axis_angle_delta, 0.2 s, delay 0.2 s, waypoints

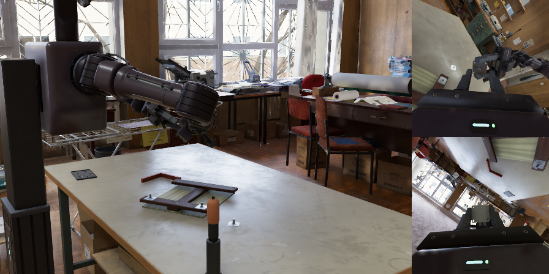R 468 -6 322, 27 91 -32, -77 0 -64, 39. L 455 33 338, 27 -91 -32, -59 -42 69, 40. Base. Camera -374 -1425 651, 54 82 -21, 84 -55 0

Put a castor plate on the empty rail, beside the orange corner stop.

right position: 0.0 -0.1 0.0; rotation: -0.79 -0.49 0.37 0.3; gripper: 2.9
left position: 0.2 -0.4 -0.2
base: 0.0 0.0 0.0
